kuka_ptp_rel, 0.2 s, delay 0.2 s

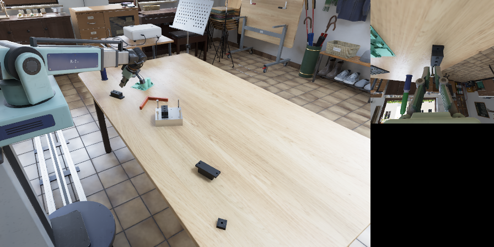R joints -25 77 70 60 36 -83 75, 502 356 848, -30 50 -81, -84 -54 -2, 11. Torso joints 680. Base. Camera 91 -935 1428, 46 70 -55, 84 -55 1

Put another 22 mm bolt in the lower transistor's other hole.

PTP_REL {A1 0.13, A2 -1.43, A3 1.9, A4 1.9, A5 0.41, A6 0.96, A7 -1.13}
GRIP(8.0)
